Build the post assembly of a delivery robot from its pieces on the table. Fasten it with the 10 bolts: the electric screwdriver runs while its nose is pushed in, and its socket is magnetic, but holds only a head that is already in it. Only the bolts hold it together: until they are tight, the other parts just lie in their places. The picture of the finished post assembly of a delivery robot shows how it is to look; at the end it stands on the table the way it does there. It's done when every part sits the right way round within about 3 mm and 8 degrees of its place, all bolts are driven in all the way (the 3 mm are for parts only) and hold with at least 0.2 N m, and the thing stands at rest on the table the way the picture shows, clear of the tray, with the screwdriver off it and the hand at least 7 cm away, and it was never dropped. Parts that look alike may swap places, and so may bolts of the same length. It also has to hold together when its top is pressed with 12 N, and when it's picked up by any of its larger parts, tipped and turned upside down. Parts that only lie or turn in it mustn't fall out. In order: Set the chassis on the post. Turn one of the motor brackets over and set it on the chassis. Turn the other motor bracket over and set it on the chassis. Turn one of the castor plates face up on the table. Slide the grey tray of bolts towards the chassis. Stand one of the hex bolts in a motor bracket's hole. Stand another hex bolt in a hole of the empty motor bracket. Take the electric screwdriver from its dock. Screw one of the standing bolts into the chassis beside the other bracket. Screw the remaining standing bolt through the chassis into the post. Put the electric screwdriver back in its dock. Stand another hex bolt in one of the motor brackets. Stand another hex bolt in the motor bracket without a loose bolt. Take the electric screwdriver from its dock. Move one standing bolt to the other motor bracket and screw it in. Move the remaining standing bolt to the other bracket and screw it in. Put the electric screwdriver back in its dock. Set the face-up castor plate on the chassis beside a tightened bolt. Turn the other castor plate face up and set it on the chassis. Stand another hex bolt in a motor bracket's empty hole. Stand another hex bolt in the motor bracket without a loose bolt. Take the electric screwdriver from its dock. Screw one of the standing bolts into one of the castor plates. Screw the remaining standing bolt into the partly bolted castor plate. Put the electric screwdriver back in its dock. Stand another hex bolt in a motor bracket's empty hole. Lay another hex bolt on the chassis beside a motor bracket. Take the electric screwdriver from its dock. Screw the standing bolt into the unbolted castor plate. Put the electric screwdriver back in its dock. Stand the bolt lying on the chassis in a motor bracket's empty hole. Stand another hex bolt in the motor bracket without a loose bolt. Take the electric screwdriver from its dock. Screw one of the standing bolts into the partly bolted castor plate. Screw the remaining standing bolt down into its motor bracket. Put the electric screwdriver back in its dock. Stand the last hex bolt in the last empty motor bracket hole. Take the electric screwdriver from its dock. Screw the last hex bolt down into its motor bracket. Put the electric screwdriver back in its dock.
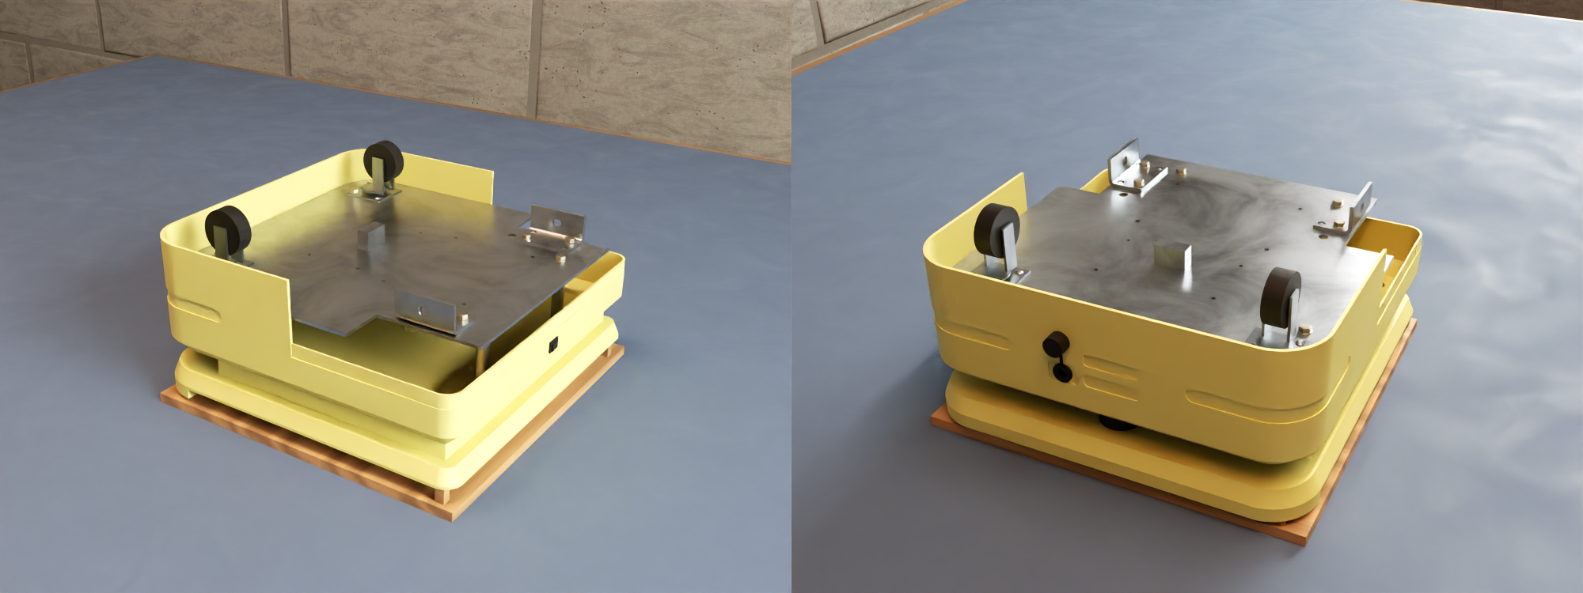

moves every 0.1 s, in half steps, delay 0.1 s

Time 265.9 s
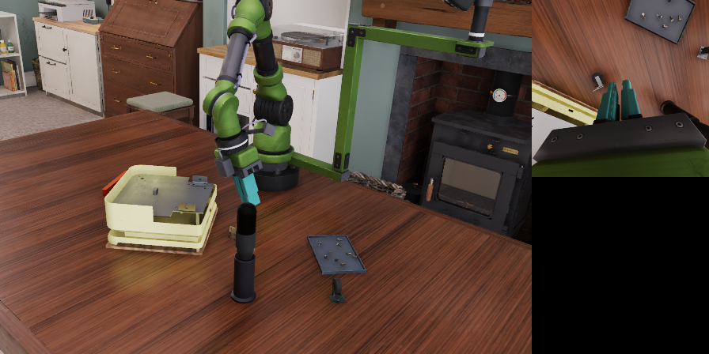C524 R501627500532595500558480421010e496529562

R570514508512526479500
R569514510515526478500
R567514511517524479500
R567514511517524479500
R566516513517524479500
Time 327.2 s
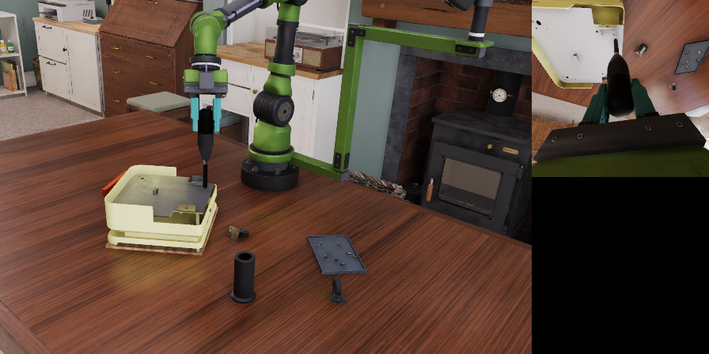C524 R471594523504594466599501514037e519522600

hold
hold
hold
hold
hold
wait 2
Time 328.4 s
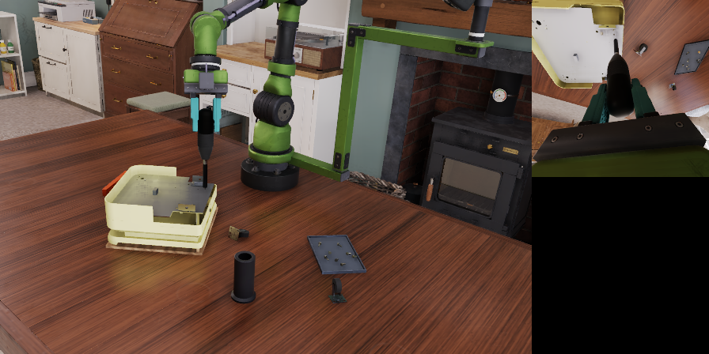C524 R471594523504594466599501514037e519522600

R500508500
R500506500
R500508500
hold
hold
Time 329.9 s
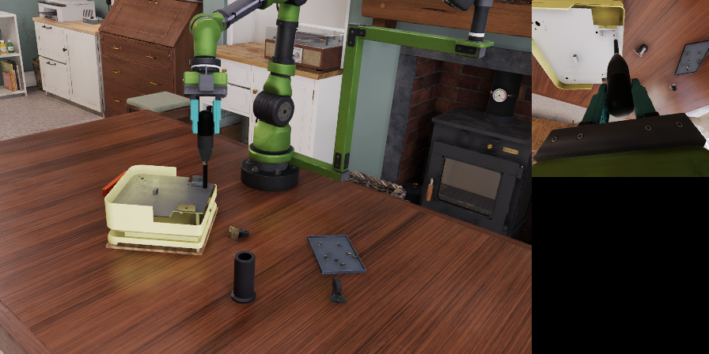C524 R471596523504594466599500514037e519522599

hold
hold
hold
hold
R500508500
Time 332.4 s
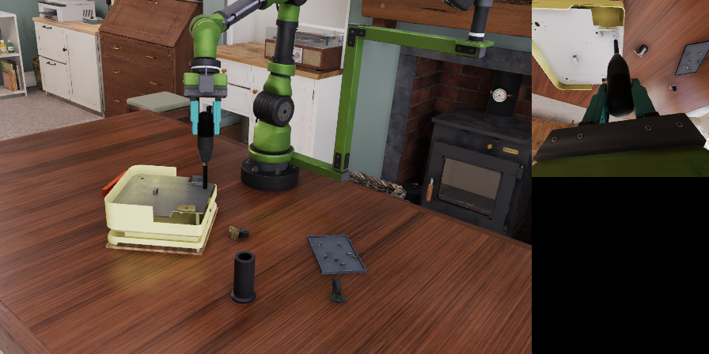C524 R471596523504594465599500514037e519522599

R500482500
R502474501
R500464500
R500470500
R500482500
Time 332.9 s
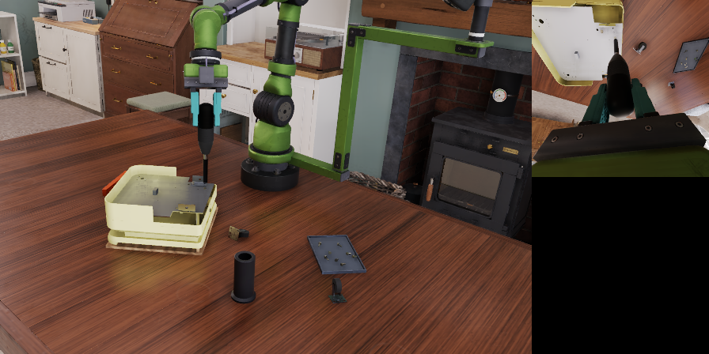C524 R471591523504594466599500514037e520522600

hold
R500496500
hold
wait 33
R497492501500504500500
R497484503498510499500
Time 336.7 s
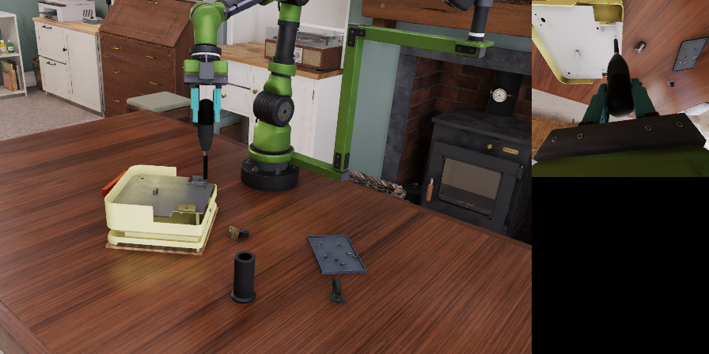C524 R471589523504594466599500514037e520522601

R493478508497518497500
R487480512493524495500
R480486518491530495500
R479490522491532495500
R477492525492532493500
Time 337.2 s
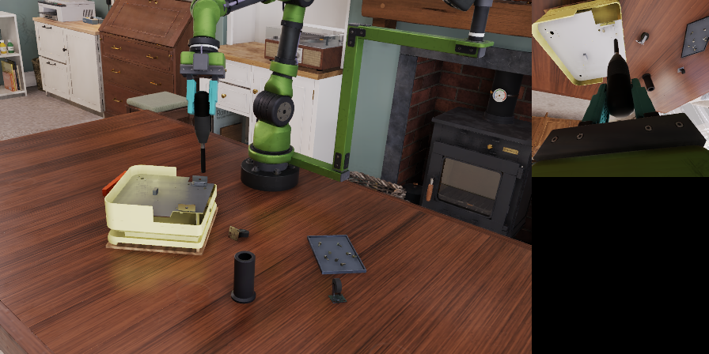C524 R468585527500592460600497493037e523523603

R477494527490532492500
R476494529490532492500
R478496530490532492500
R478498530490532492500
R477500532489532489500
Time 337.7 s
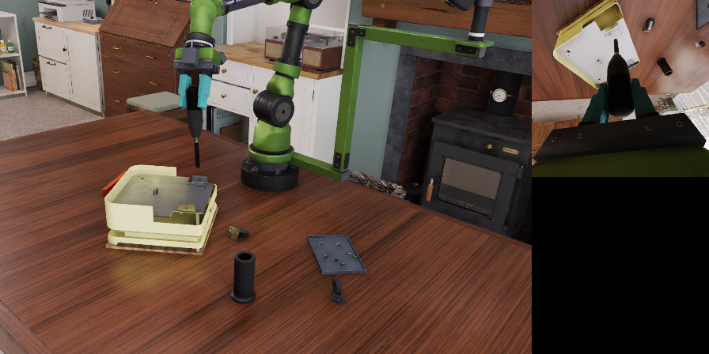C524 R462584534494588453593488465037e528524606

R479502533489530489500
R479506533489530489500
R484508526489528489500
R489512517490524492500
R496516509493516495500
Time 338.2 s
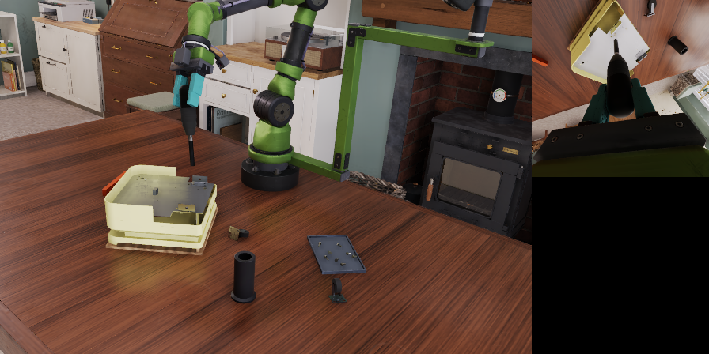C524 R457586542488584447578475443037e532525607

R499520502497508497500
R501514496
R501506496
hold
hold
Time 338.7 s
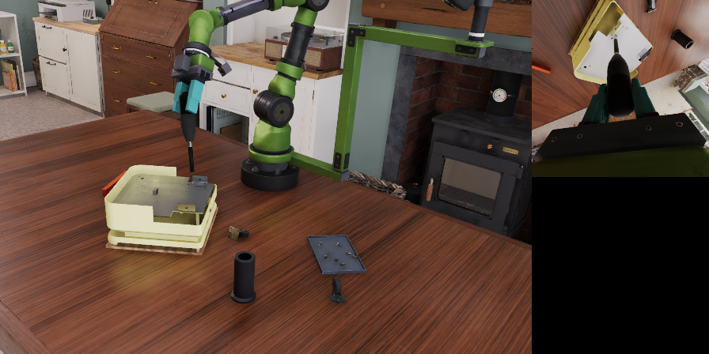C524 R457589542487583446575472439037e533525606

Re487502527
hold
hold
R499498502
hold
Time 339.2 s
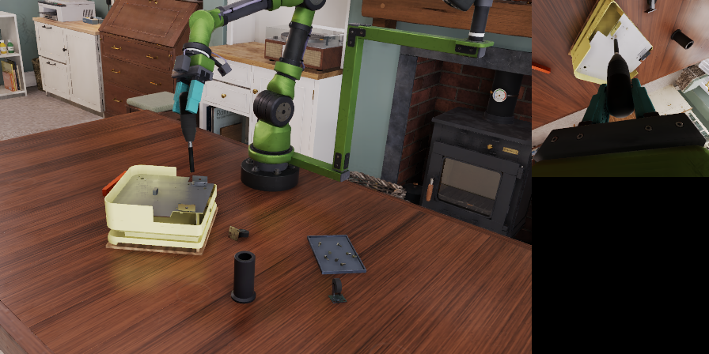C524 R457589542487583446575472439037e531526610

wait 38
R501502498
R502506494
R503510493
R502512494
R501512496
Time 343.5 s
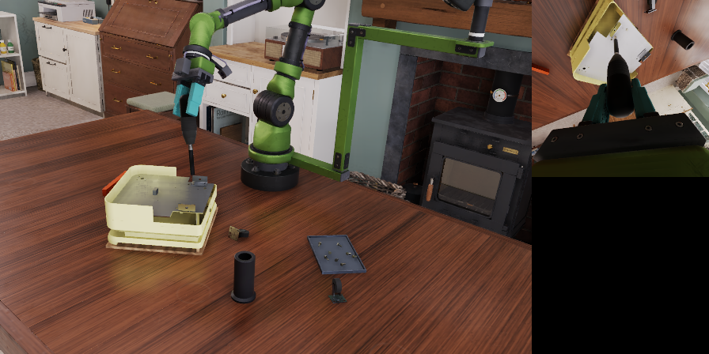C524 R457591541487583446575472439037e531525609

R501512496
R501510496
R501506496
R501504498
hold
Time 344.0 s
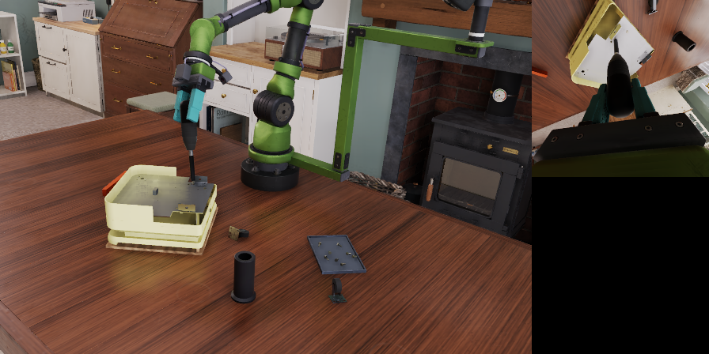C524 R457594540487583446575472439037e530525609

R500502500
R500502500498498499500
R503500499497486503500
R503498497496472509500
R503498497496466511500
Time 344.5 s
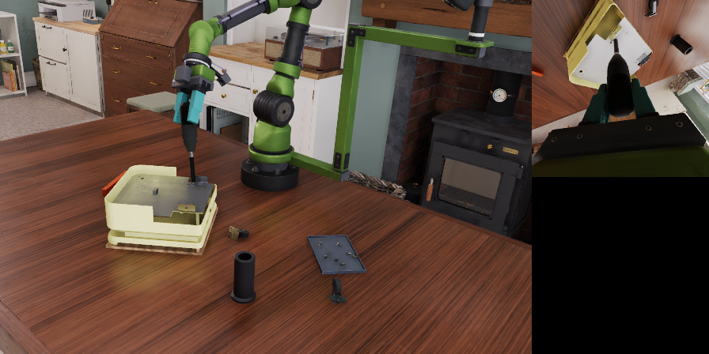C524 R458595539489582444579473445037e529525609

R503498499496464511500
R504498500495464513500
R504496500495462513500
R504498500496462511500
R503498499496464511500
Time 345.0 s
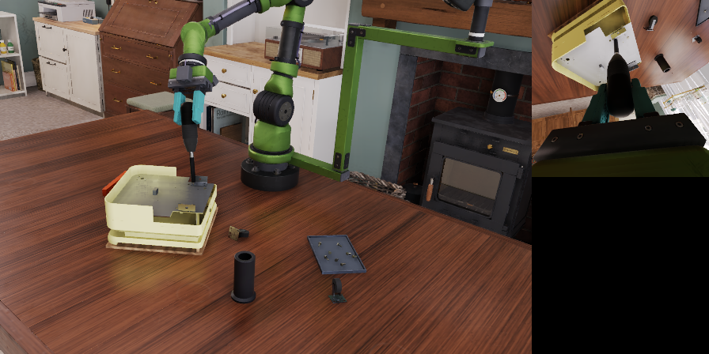C524 R459595539500579439595481476037e524524610

R503498499496464511500
R504498500496464511500
R504500500495464513500
R504498500495464513500
R504498501496462511500
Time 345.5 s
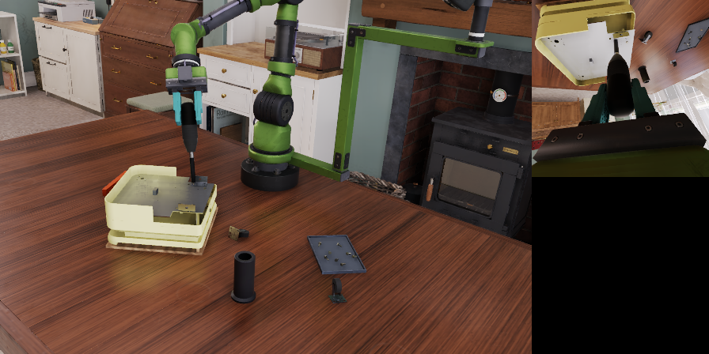C524 R460595539512578438599492510037e518523609

R504500501496462511500
R504500501496464511500
R504500501496466511500
R502498501497476507500
R501496503
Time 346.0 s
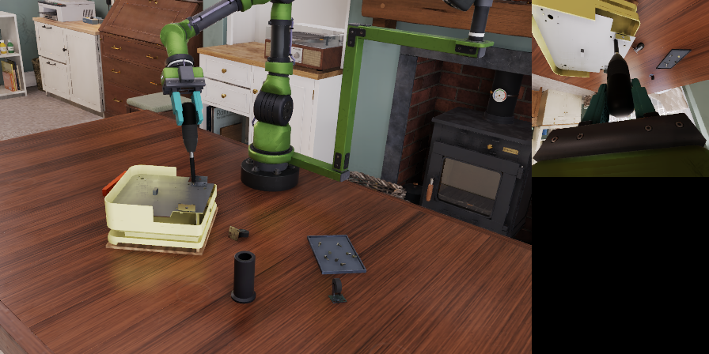C524 R461595539524577441591503541037e513522604

R499490502
R499486502502502501500
R505478487514500503500
R512472468527500508500
R515470455534500513500
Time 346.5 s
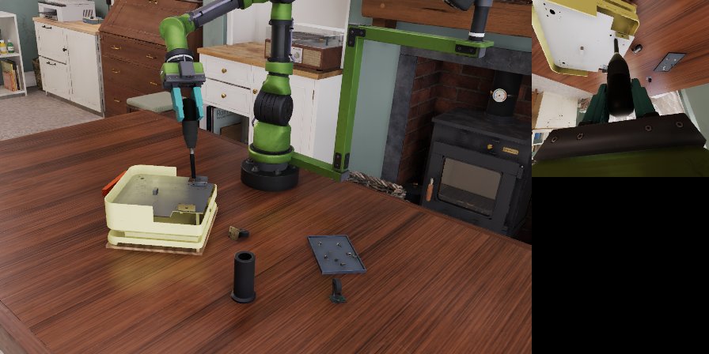C524 R461591538524582448590502543037e513522604

R515474455534500513500
R512482470522500509500
hold
hold
hold
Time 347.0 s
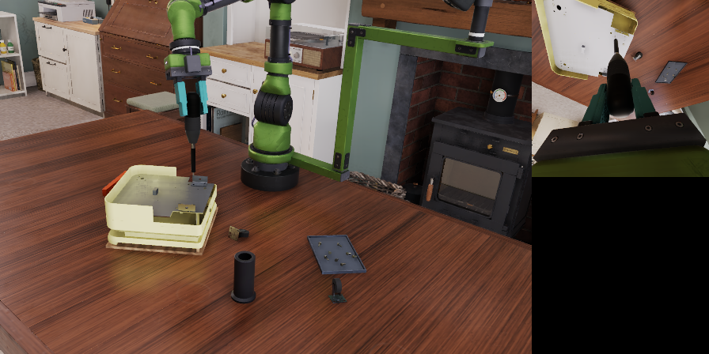C524 R464587530516592465590500543037e512521601

Re493500506
hold
hold
hold
hold
hold
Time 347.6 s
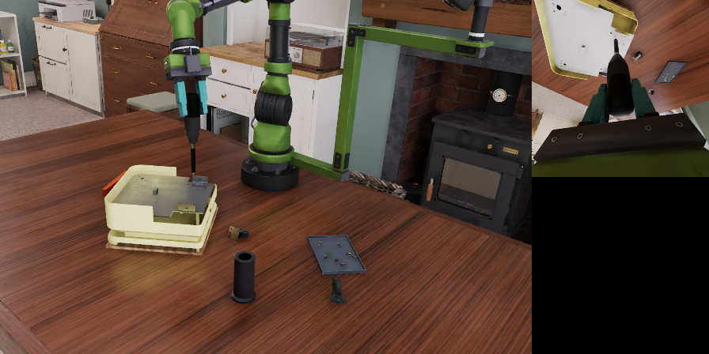C524 R464587530517592465590500543037e511521602

hold
hold
hold
hold
hold
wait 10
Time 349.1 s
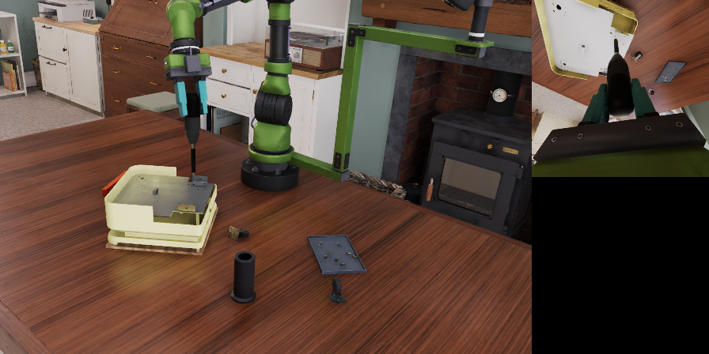C524 R464587530517592465590500543037e511521602

hold
hold
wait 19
R498498499
R488498487
R474496468502500501500
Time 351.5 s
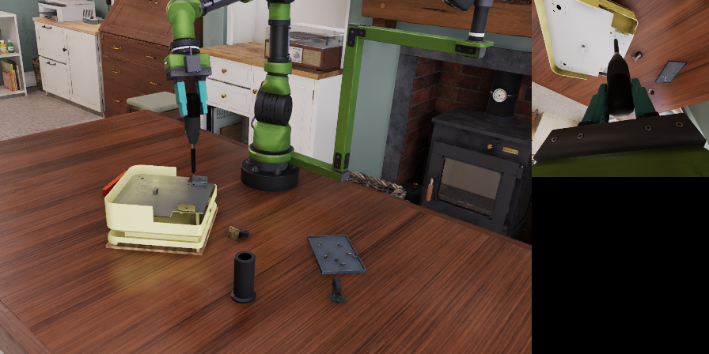C524 R464587530517592465590500543037e511521602

R458496447
R448494430502500501500
R440494421
R437494420501500503500
R435496419
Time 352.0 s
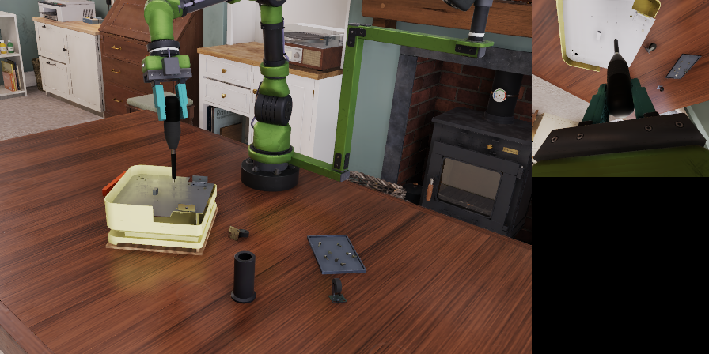C524 R453586516517593466590499544037e503522583

R435498419501502503500
R441504426
R449510437501500503500
R465518458
R484526481
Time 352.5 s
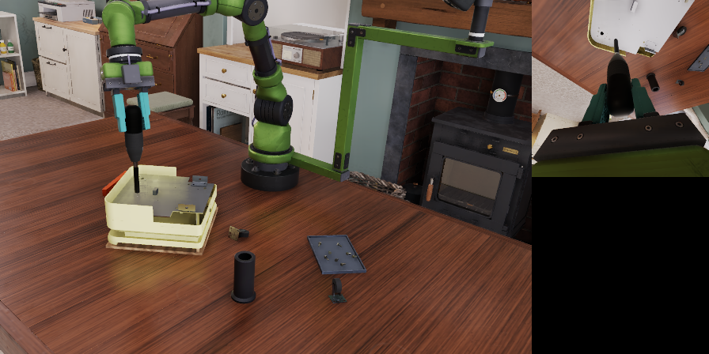C524 R437587496515594468590500543037e490531561

R495520496
hold
hold
hold
Re488496515
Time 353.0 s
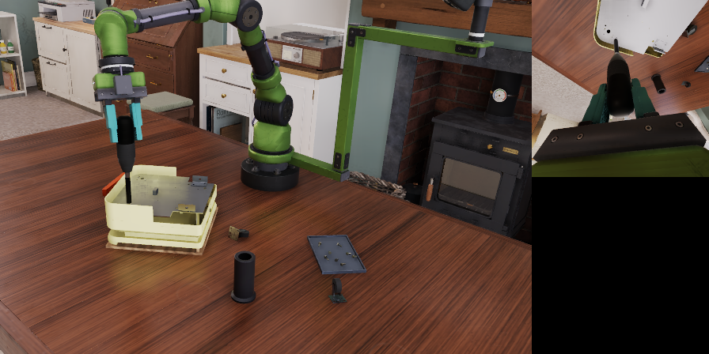C524 R435591493515594468590501543037e489533558

hold
R499498502
hold
hold
hold
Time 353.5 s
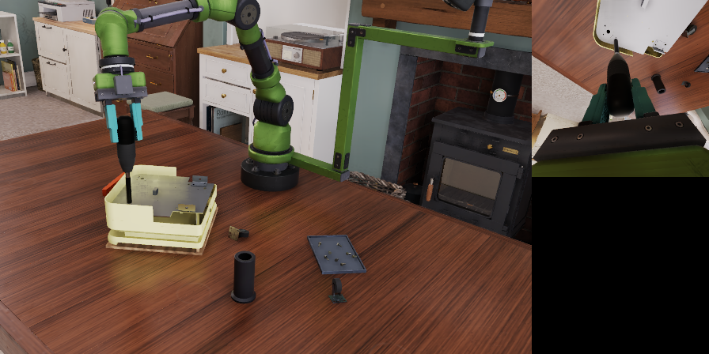C524 R435591494515594468590501543037e487532560

hold
hold
hold
hold
hold
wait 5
